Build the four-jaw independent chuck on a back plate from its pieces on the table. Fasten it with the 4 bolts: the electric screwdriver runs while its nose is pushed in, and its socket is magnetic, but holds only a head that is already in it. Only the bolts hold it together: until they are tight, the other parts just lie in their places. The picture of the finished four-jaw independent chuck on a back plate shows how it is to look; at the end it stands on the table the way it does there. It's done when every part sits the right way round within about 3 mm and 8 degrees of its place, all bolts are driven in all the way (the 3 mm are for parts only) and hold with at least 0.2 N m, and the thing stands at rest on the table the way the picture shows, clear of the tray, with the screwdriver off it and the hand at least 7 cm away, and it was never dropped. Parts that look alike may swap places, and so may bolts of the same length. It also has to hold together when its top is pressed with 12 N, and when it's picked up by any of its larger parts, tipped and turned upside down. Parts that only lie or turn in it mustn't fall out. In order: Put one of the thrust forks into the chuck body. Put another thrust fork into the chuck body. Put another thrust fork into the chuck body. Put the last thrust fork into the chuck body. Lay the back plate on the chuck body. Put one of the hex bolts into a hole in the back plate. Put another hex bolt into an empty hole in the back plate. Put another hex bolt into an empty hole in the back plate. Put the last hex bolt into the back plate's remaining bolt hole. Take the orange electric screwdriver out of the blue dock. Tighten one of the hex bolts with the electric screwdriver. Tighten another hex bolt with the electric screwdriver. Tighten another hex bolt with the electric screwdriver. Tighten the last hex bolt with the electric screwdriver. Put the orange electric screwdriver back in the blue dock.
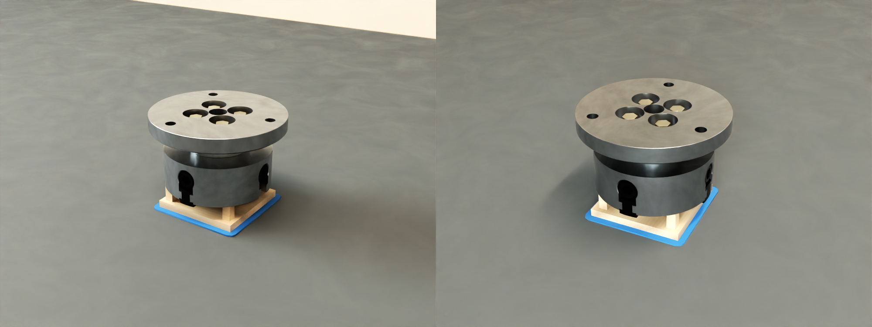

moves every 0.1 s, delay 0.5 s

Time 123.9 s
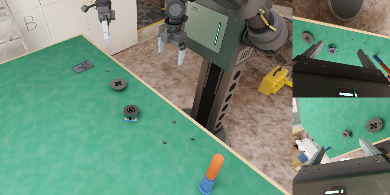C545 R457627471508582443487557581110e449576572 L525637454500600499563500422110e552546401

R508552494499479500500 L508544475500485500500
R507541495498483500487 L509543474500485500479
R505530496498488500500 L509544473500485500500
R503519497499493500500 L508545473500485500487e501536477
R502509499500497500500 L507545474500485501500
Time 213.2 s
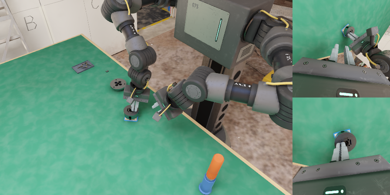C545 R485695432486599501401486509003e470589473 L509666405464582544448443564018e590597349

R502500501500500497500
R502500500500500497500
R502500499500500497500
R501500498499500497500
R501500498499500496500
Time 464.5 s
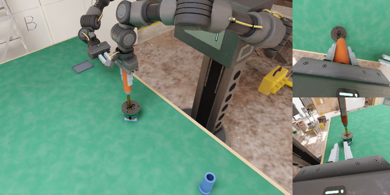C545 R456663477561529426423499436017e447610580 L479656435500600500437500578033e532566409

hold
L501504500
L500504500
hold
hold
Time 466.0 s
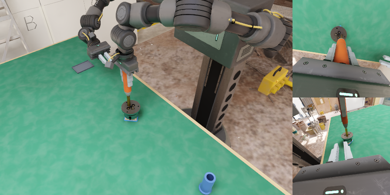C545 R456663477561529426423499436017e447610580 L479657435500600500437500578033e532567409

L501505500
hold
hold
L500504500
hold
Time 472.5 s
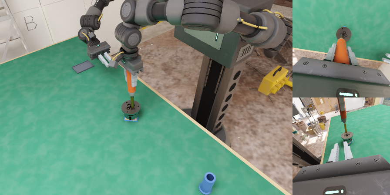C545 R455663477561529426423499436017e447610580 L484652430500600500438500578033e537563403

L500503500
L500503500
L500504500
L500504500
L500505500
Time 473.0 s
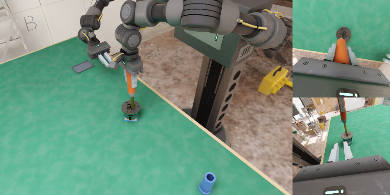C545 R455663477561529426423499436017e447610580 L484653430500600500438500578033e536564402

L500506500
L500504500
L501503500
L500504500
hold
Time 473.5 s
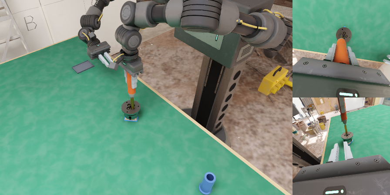C545 R456663477561529426423499436017e447610580 L484654430500600499437501578033e536564402

L500504500
hold
L500504500
hold
L500504499
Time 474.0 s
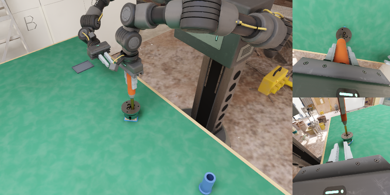C545 R456663477561529426423499436017e447610580 L484656430500600499438500578033e536565402

L500504499
hold
L500504500
hold
L500504500
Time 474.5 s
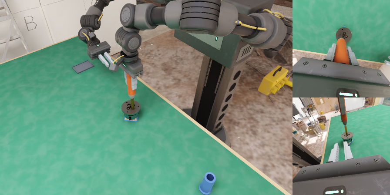C545 R456663477561529426423499436017e447610580 L484656430500600499437501578033e535566402

hold
hold
L501504499
hold
hold
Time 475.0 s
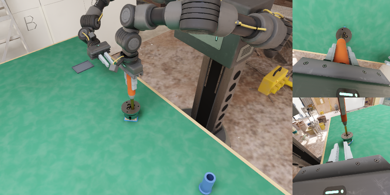C545 R456663477561529426423499436017e447610580 L484656430500600499437501578033e535566402

L500504499
hold
L500504500
L500504500
hold
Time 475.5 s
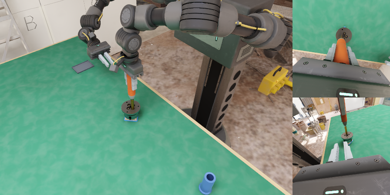C545 R456663477561529426423499436017e447610580 L484657430500600500437500578033e535566402

L500504500
hold
L500505500
hold
hold
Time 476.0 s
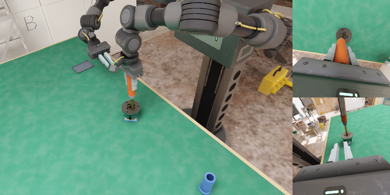C545 R456663477561529426423499436017e447610580 L484657430500600499438500578033e535566402

L500504500
hold
L501504500
hold
hold
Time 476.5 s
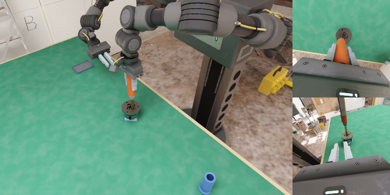C545 R456663477561529426423499436017e447610580 L484657430500600499437501578033e535567402

L501504500501500500500
hold
hold
hold
hold
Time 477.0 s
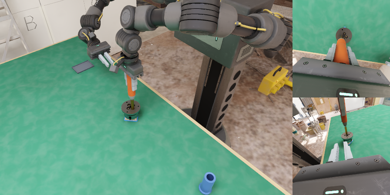C545 R456663477561529426423499436017e447610580 L484657430500600499437500578033e535567402

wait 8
L500503500
L500500500e501497501
L500495500
L500492501
L500489501
L500484500
L505479495
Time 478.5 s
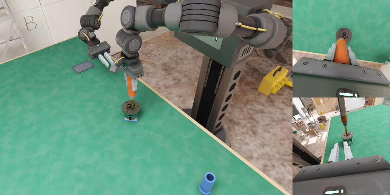C545 R456663477561529426423499436017e447610580 L484657430499600499437500578033e535567402

L512475487
L521475476
L530480465
L536487459
L538494456
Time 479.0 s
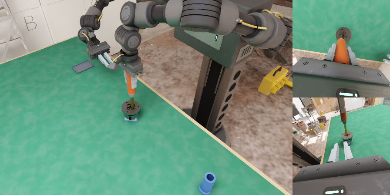C545 R455663477561529426423499436017e447610580 L484653430500600500437500578033e536563403

L537497456e537494465
L536499455
L535498457
L536498457
L537498456e542497473
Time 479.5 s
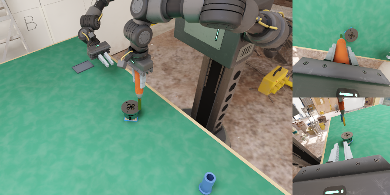C545 R455663477561529426423499436017e447610580 L495644417499600500437499578033e548556390

L537498456
L537497456
L538498456
L538498455
L537498455e542502486
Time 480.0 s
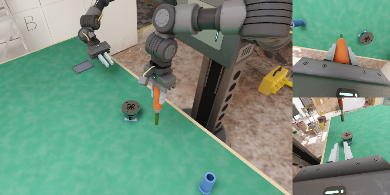C545 R455663477561529426423499436017e447610580 L512643395500600500438500578033e567555373

L536498456
L535496457
L535497459
L534500461
L530504468e526506495
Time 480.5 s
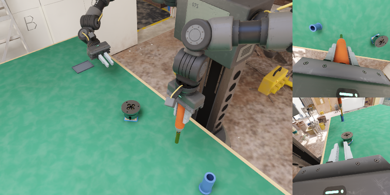C545 R455663477561529426423499436017e447610580 L531643373500600500438500578033e589556361

L522505475
L513504484
L507503490
L503501495
L502500498
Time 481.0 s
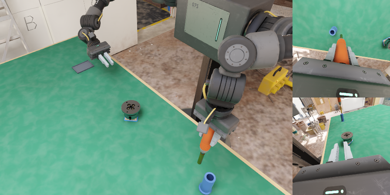C545 R455663477561529426423499436017e447610580 L548642352500600501437499578033e608559356

hold
hold
L500499501
hold
hold
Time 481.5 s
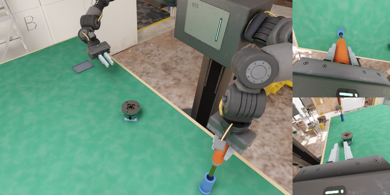C545 R455663477561529426423499436017e447610580 L555645344500600500438500578033e613561355

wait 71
L500500501
L500503500
L500507500
L501513500
L500519501
L500527500
L500533500
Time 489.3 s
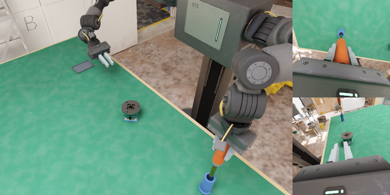C545 R455663477561529426423499436017e447610580 L555645344500600500437500578033e614561355

L500536500e496525491
L500535500
L500527500
L500517500
L500509501
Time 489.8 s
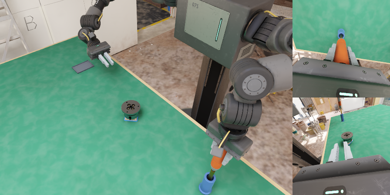C545 R456663477561529426423499436017e447610580 L555653344500600500437500578033e613565353

L501504501
hold
hold
L500499500
hold
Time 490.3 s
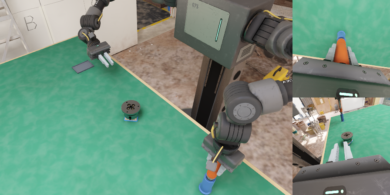C545 R455663476561529426423499436017e447610580 L555669343500600500438500578033e611575349

hold
hold
hold
hold
hold
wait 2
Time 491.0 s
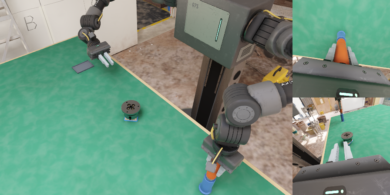C545 R455663477561529426423499436017e447610580 L555670343500600500438500578033e611576349

hold
L500500500499500500517
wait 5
L500498500
L500494500
L500487500
L501476501
L501468501500500500504
L502464501
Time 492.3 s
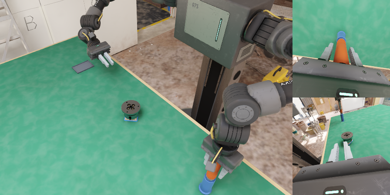C545 R455663477561529426423499436017e447610580 L555670343500600500438500578050e611576349

L503464501500500500503
L506465504
L511469509
L519478516e520488505
L523487518501500499503
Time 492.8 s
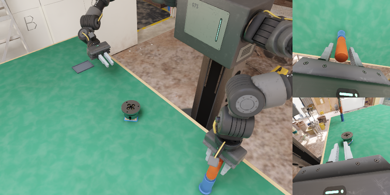C545 R455663477561529426423499436017e447610580 L555662343500600500437500578050e612572350

L519493515e518494504
L512497508
L504498504500500500500
hold
hold
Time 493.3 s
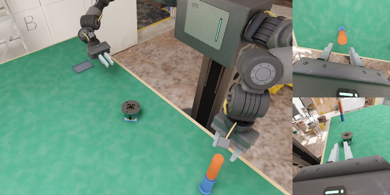C545 R455663477561529426423499436017e447610580 L560646347499600499437500578053e619565353

hold
hold
hold
hold
hold
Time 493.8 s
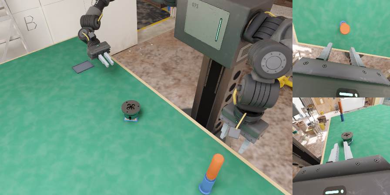C545 R455663477561529426423499436017e447610580 L565644351500600500437500578056e625563354

hold
hold
hold
hold
hold
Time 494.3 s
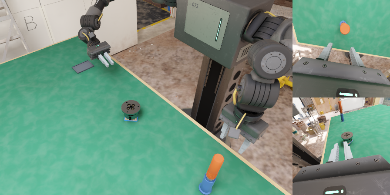C545 R455663477561529426423499436017e447610580 L565644351500600500437500578056e625563354

hold
hold
hold
hold
hold
